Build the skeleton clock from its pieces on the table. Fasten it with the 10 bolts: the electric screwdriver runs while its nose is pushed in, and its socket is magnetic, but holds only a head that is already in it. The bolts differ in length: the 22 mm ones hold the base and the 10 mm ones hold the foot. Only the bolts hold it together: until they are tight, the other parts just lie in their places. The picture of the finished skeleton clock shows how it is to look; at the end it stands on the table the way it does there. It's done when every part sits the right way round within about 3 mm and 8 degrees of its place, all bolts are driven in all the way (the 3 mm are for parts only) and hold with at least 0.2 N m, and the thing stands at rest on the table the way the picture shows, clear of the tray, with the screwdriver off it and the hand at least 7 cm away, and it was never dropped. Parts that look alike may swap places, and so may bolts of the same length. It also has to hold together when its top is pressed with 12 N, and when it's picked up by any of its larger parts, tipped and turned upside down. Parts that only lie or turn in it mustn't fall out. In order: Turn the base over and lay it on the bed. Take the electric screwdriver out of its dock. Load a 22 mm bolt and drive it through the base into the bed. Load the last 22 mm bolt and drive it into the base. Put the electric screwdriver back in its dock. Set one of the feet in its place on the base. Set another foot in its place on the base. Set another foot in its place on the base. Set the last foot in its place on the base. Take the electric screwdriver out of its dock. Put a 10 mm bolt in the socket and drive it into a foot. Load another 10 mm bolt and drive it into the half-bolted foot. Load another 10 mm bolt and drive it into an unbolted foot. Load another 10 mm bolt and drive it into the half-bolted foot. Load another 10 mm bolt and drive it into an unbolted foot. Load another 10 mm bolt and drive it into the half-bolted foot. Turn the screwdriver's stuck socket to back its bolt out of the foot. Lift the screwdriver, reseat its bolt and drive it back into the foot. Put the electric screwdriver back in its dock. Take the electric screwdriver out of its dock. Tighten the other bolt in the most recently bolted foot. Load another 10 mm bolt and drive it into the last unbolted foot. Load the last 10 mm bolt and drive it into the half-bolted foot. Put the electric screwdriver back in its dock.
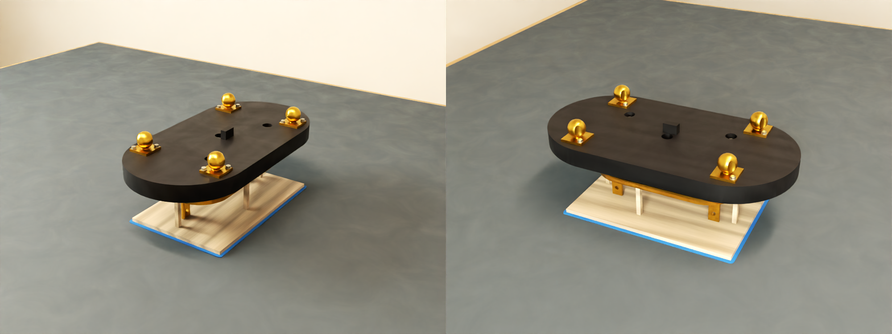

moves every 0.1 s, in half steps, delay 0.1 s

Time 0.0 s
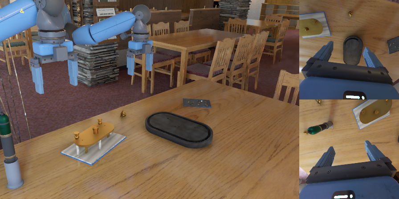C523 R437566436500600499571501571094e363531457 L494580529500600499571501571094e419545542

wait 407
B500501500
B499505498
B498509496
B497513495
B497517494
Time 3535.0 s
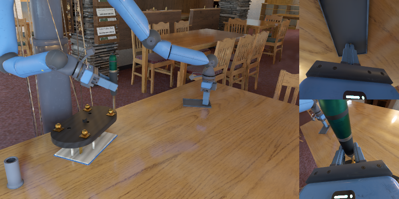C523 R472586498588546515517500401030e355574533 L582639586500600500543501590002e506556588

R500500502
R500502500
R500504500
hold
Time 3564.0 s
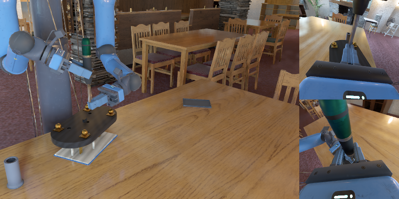C523 R452568479588546515517500402030e360574531 L450598479437515424423499564001e449574592

hold
hold
R500500502
R498494500
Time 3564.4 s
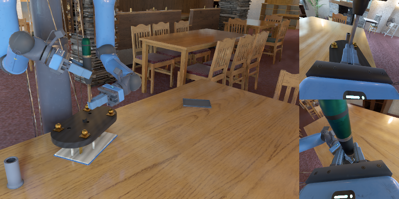C523 R452568479588546515518499402030e360574531 L450598479437515424423499564002e449574592

R498494500
hold
hold
hold
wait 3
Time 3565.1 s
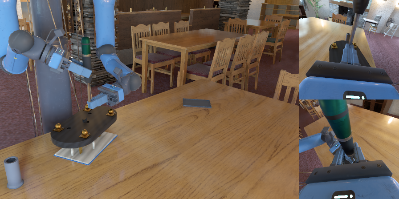C523 R452567479588546515518500402030e361574531 L450597479437514424423499564002e449574592

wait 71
L500500500500500500514
L500500500500500500509
R500496502 L500500502
L510500513
L522500525
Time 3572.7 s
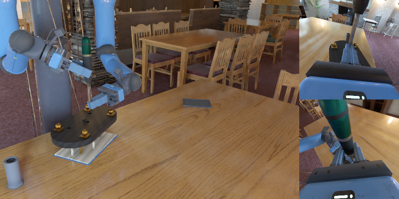C523 R452567479587546515518500402030e361574531 L450597479437514424423499564008e449574592

L532500536501502494500
L538500539502504488500
L547500539505506477500
L553498540507510465500
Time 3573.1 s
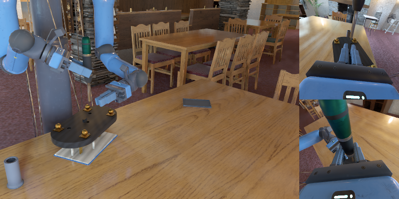C523 R452567479587546516518500402030e361574530 L457597487436519425424504565011e448574594

L559502544510512458500
L566510547511516454500
R507502509 L572522548511518454500
R519508519 L576530545511520454500
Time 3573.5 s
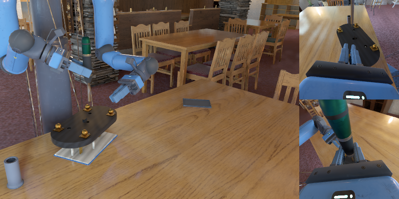C523 R452567479587546515517500402030e361574530 L471599496440544434436522573011e449574592

R529514528 L578534545511522454500
R534516535 L580534544511522454500
R534518539 L577534543513524455500
R534518539 L575534541516526457500
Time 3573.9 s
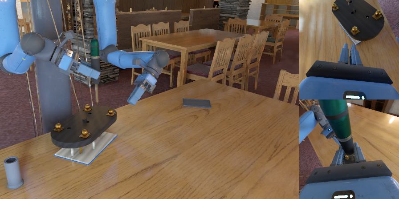C523 R459571486587546515518500402030e359574532 L488607506450568447458534584011e454574587

R529518532 L573532543518526457500
R522518523 L574532545518526459500
R512522514500502500500 L574526547520528460500
R505524509 L573520552522528460500
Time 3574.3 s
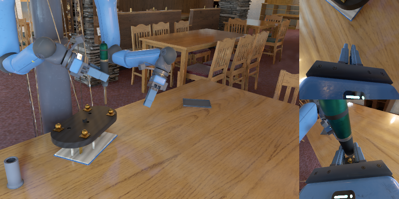C523 R465575492587546515517500402030e357574533 L504614516465587465486532594011e459574583

R503524506 L571510552523528462500
R501524504 L568504550525528464500
R498516502 L566496547523526468500
L557488542522524472500
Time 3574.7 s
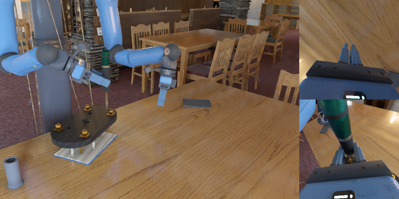C523 R465581493587546515517500401030e355574534 L519616527485598486513516598011e463573581

R498500500 L542488534519518479500
L528490524514512486500
L516494512507508491500
hold
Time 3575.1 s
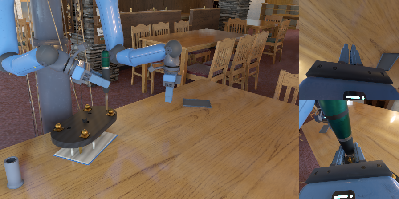C523 R465581493587546515517500401030e354574534 L527614534498600499526502597011e465573580

hold
hold
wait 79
R499500506
R500502512
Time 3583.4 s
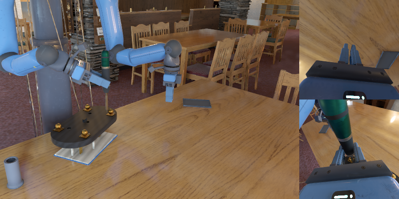C523 R465581493587546515517500401030e355574534 L527614534499600499526501596011e464573580

R500504512
R499506508
R500508502
R500508500
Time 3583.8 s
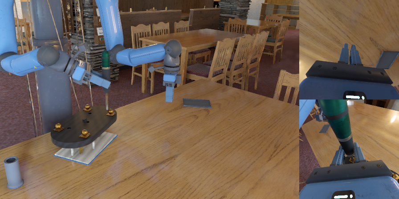C523 R465583496587546515517500401030e353573535 L527614534499600499526501596011e464573580

R500504500
hold
hold
hold
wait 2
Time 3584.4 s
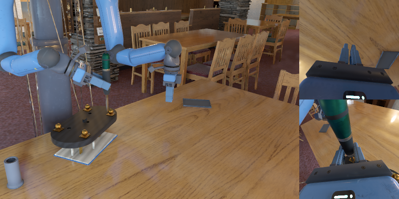C523 R465584496587546515517500401030e353573535 L527614534499600499526501596011e464573580

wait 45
R500500502
R500502502
R500504500
R498504500
R498504500
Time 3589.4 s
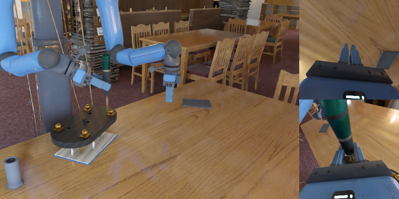C523 R466585496587546515517500401030e353573535 L527614534499600499526501596011e464573580

R500504502
R500504502
R500500502 L500500502
hold
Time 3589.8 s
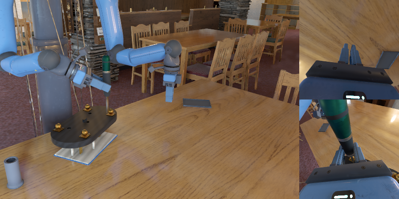C523 R466586496587547514517499401030e352573536 L527614534499600499526501596011e464573580

hold
hold
hold
hold
hold
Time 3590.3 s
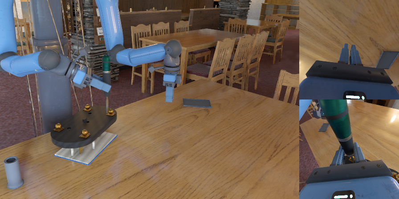C523 R466586496587547514517499401030e352573536 L527614534499600499526501596011e464573580

hold
hold
hold
hold
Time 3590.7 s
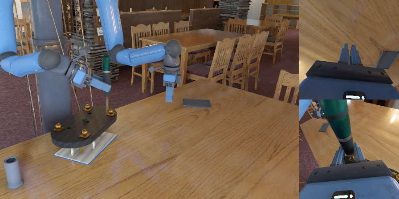C523 R466586496587547514517499401030e352573536 L527614534499600499526501596011e464573580

hold
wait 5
R500498500
hold
hold
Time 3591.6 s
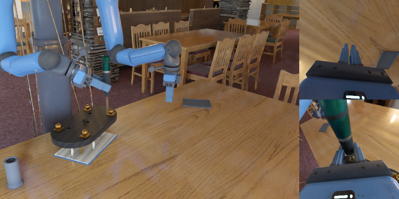C523 R466586496587547515517499401030e352573536 L527614534499600499526501596011e464573580

R500500500
R500502500
R500502500
hold
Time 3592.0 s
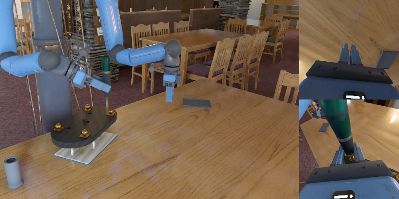C523 R466586496587546515517499401030e353573536 L527614534499600499526501596011e464573580

hold
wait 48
R500504500
R500508500
R500510500
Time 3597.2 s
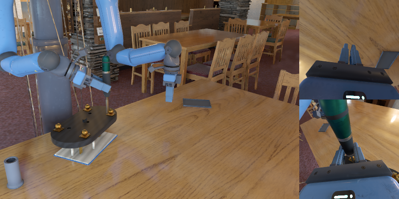C523 R465587496588546515517499401030e352573536 L527614534499600499526501596011e464573580

hold
R502510500
R502512500
hold
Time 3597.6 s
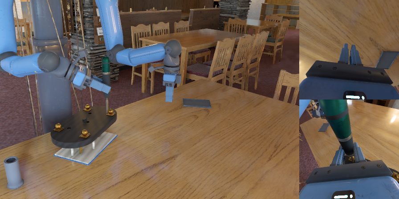C523 R465587496588546515517499401030e352573536 L527614534499600499526501596011e464573580

R502512500
hold
R502514502
hold
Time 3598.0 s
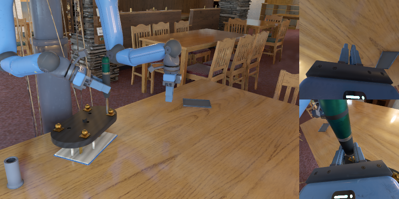C523 R465587496588546515517499401030e352573536 L527614534499600499526501596011e464573580

R502516500
hold
hold
R502514502
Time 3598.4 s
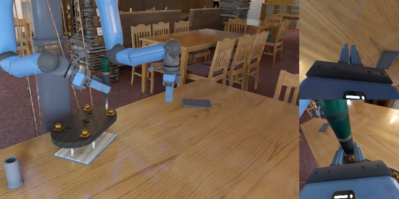C523 R465587496588545515517499401030e352573536 L527614534499600499526501596011e464573580

hold
hold
hold
hold
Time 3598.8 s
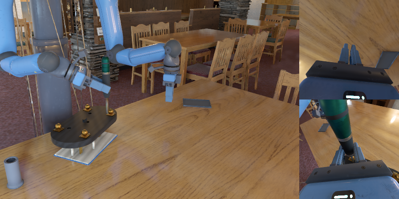C523 R465587496588546514517499401030e352573536 L527614534499600499526501596011e464573580

hold
hold
R502516500
hold
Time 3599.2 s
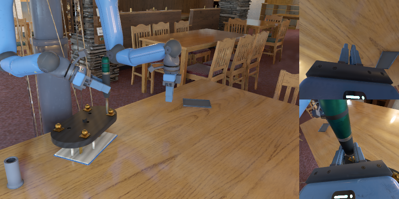C523 R465587496588545514517499401030e352573536 L527614534499600499526501596011e464573580

hold
hold
R504512499
R502512500
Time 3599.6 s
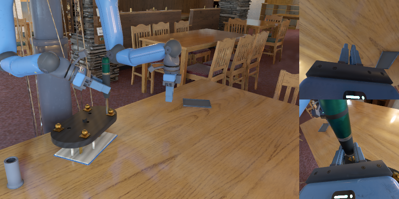C523 R465588496588545515517499401030e352573536 L527614534499600499526501596011e464573580

hold
R500514502
R502514502
hold
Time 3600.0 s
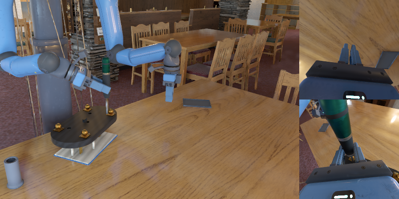C523 R465588496588545515517499401030e352573536 L527614534499600499526501596011e464573580

hold
R500516500
hold
R502518500
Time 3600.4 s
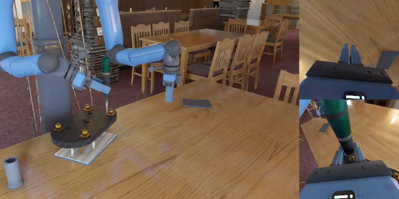C523 R465588496588545515517499402030e352573536 L527614534499600499526501596011e464573580

R502516500
hold
hold
hold
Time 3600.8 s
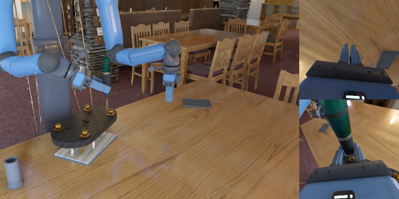C523 R465588496588545515517499401030e352573536 L527614534499600499526501596011e464573580

R500518500
R500516500
hold
hold
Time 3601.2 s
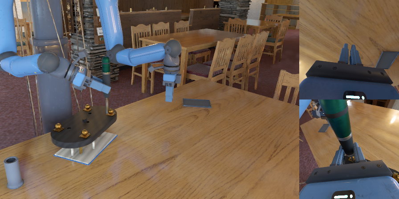C523 R465588496588545515517499401030e352573536 L527614534499600499526501596011e464573580

hold
hold
hold
hold
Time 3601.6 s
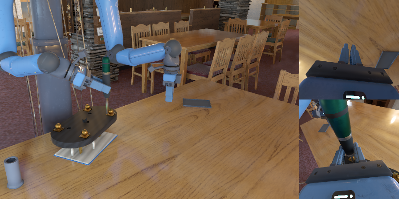C523 R465588496588545515517499401030e352573536 L527614534499600499526501596011e464573580

hold
hold
hold
hold
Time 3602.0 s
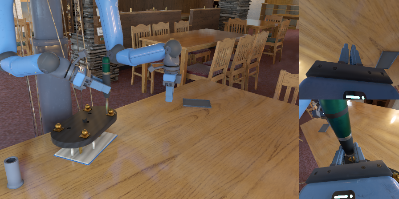C523 R465588496588545515517499401030e352573536 L527614534499600499526501596011e464573580

R502518500
hold
hold
hold
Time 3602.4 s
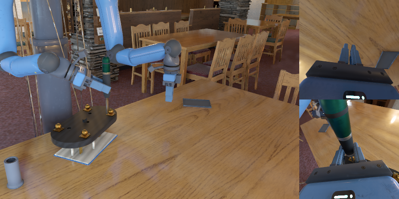C523 R465588496588545515517499401030e352573536 L527614534499600499526501596011e464573580

hold
hold
hold
hold
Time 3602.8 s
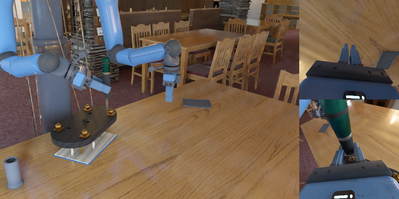C523 R465588496588545515517499401030e352573536 L527614534499600499526501596011e464573580

hold
hold
R500516500
hold
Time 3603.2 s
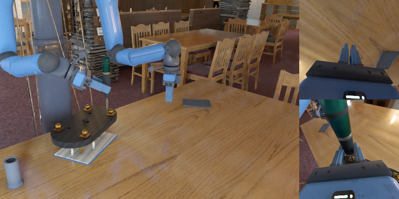C523 R465588496588545515517499401030e352573536 L527614534499600499526501596011e464573580

hold
hold
hold
R502518500
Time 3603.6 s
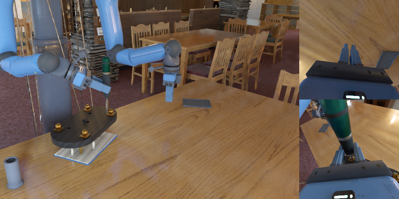C523 R465588496588545515517499401030e352573536 L527614534499600499526501596011e464573580

hold
hold
hold
hold
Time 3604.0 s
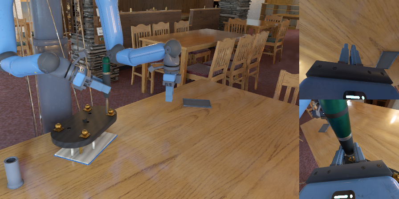C523 R465588496588545515517499401030e352573536 L527614534499600499526501596011e464573580

hold
hold
R500516500
hold
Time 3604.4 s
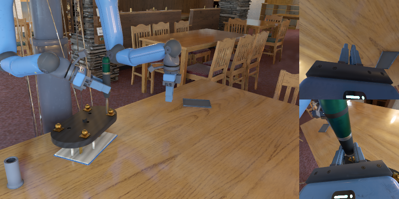C523 R465588496588545515517499401030e352573536 L527614534499600499526501596011e464573580

hold
R502518500
hold
hold
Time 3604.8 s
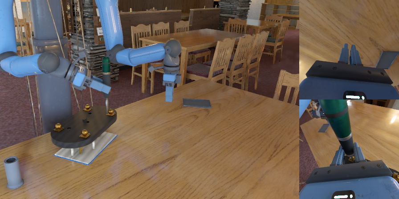C523 R465588496588545515517499401030e352573536 L527614534499600499526501596011e464573580

hold
hold
hold
hold
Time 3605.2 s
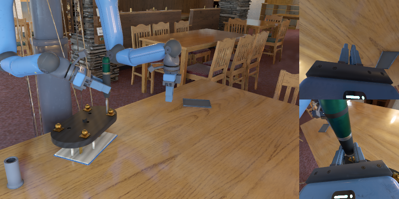C523 R465588496588545515517499401030e352573536 L527614534499600499526501596011e464573580

hold
hold
hold
R500516500
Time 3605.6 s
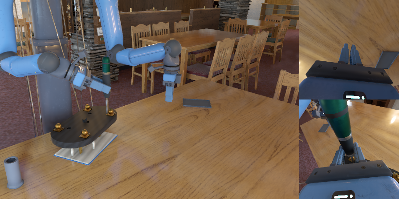C523 R465588496588545515517499401030e352573536 L527614534499600499526501596011e464573580

hold
hold
hold
R500518500
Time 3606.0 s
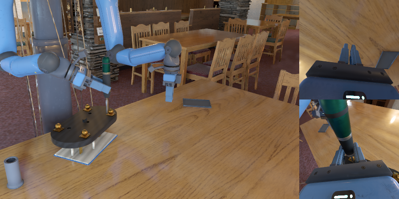C523 R466588496588545515517499401030e352573536 L527614534499600499526501596011e464573580

hold
hold
hold
hold
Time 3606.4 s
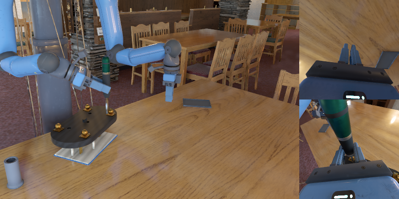C523 R465588496588545515517499401030e352573536 L527614534499600499526501596011e464573580

R502516500
hold
hold
hold
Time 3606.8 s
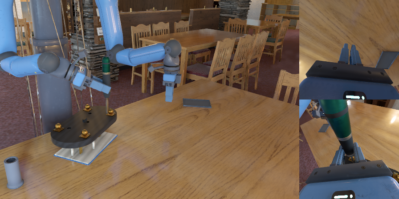C523 R465588496588545515517499401030e352573536 L527614534499600499526501596011e464573580

hold
hold
hold
hold
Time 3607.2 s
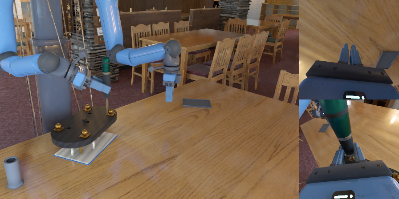C523 R465588496588545515517499401030e352573536 L527614534499600499526501596011e464573580

hold
hold
hold
hold
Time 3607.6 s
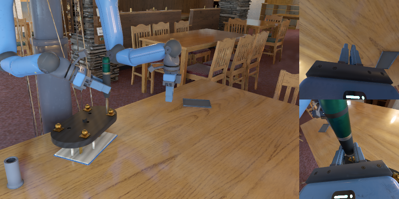C523 R465588496588545515517499401030e352573536 L527614534499600499526501596011e464573580

hold
hold
hold
hold
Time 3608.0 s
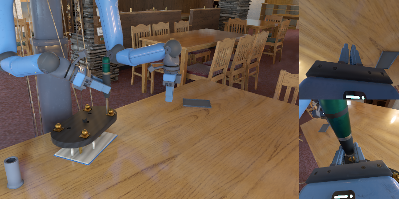C523 R465588496588545515517499401030e352573536 L527614534499600499526501596011e464573580

hold
hold
hold
hold
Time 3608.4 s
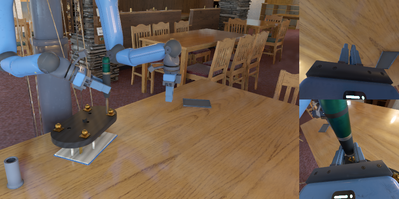C523 R465588496588545515517499401030e352573536 L527614534499600499526501596011e464573580

hold
hold
hold
hold
